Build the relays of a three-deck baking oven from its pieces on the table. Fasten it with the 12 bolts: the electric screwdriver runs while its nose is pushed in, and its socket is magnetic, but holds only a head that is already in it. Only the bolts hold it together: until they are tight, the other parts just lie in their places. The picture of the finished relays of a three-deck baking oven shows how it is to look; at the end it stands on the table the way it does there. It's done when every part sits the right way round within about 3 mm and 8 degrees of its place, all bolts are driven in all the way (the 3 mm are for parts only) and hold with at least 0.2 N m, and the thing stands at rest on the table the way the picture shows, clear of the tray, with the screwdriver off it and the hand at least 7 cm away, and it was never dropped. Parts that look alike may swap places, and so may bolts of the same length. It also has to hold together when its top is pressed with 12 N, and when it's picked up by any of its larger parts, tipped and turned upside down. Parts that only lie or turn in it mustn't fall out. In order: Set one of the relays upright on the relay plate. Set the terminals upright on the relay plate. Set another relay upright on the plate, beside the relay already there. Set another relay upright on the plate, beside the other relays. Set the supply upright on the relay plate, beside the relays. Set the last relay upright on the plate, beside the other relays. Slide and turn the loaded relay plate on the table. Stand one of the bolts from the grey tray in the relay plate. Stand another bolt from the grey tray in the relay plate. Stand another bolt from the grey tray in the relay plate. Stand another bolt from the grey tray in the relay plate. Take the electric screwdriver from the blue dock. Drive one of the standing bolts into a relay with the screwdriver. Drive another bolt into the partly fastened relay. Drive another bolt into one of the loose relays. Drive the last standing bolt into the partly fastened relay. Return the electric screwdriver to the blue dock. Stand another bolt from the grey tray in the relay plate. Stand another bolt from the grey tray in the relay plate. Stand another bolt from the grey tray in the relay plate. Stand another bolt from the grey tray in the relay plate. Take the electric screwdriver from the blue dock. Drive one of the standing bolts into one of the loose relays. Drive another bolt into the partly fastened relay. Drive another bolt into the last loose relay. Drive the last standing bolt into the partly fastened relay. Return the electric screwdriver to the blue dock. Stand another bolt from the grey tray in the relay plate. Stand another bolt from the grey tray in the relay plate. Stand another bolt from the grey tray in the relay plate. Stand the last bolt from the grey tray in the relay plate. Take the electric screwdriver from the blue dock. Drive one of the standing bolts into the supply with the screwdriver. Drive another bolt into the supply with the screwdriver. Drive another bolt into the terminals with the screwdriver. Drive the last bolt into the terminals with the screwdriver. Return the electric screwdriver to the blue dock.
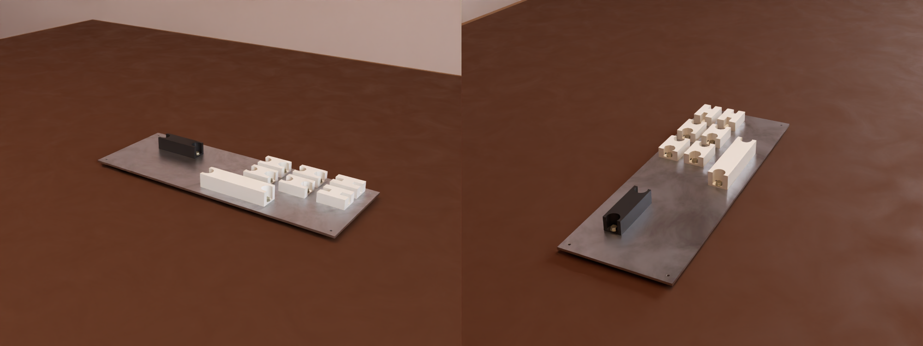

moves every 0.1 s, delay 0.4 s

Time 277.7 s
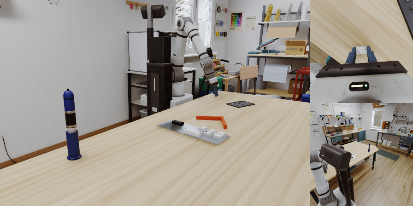C515 R604596653529596503508500400031e553475709

R499500500497500529500
R499501500497500529500
R499501500498500529500
R500502500498500527500
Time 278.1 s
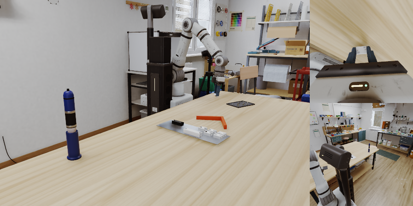C515 R604596653486599499508500400031e562478706

R500503500498500522500
R500504500498500517500
R499504500499500511500
R499505500500500506500
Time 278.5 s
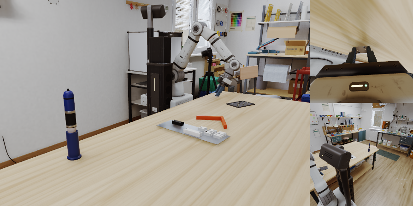C515 R604597653448585496508501400031e578484700

R499504501
R499503500500500500516
R500501500
hold
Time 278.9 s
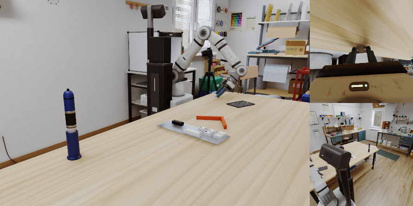C515 R604598653430571495508500400031e589492696

hold
hold
hold
hold
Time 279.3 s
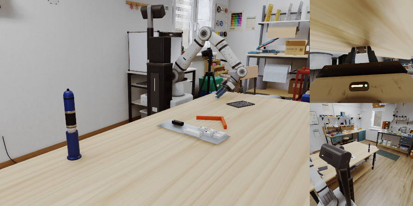C515 R604599653430571495508500400039e591493695

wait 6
R500499500
R500498500500500499500
R500497500500500496500
R499496500501500492500
R499496500502500486500
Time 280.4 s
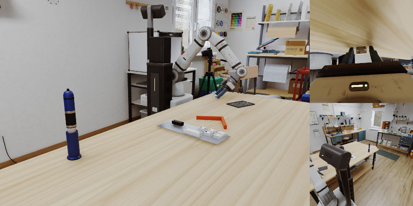C515 R604599653430571495508500400047e591493695

R499496499502500480500
R499497500502500475500
R499498501502500473500
R499498501502500471500
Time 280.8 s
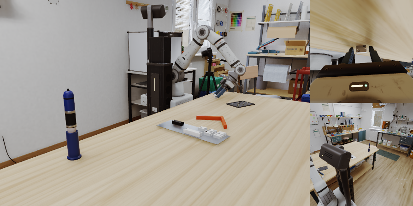C515 R603598653436576495508500400047e588491696

R499499500503500471500
R499499500503500471500
R499499500503500471500
R498499500503500470500
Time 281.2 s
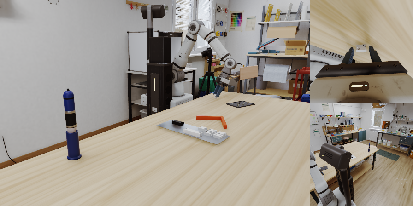C515 R603597653467594498508500400047e573482702

R498499500503500471500
R499499500502500471500
R500499500502500471500
R500499499502500472500
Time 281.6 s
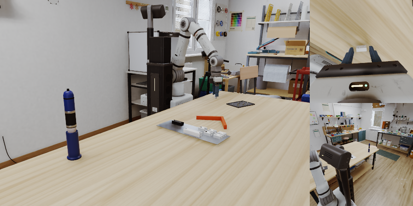C515 R603597653509600501508501400047e558476708

R501500499502500475500
R501500500501500480500
R501500500501500486500
R500499500500500491500
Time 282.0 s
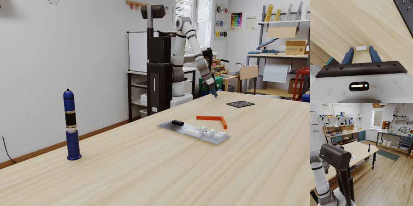C515 R602597653548587504508501400047e551475708

R500499500500500496500
hold
hold
hold
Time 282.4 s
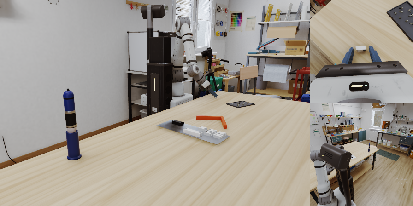C515 R602597653569572505508500400047e549477701

hold
hold
hold
hold
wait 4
